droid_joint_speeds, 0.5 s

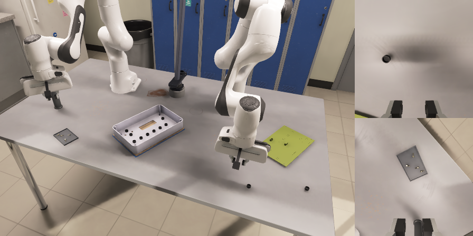R joints -22 3 17 133 -1 44 -47, 570 -401 220, 0 1 -100, 68 -73 -1, 21. L joints -42 18 26 136 -16 28 -2, 548 485 102, 0 0 -100, 1 -100 0, 29. Camera 1345 541 880, -75 -30 -59, -37 93 -1

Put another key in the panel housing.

[0.00, 0.00, 0.00, 0.00, 0.00, 0.00, 0.00, 0.74, 0.03, 0.38, -0.18, -0.36, -0.14, -0.01, -0.10, 0.64]
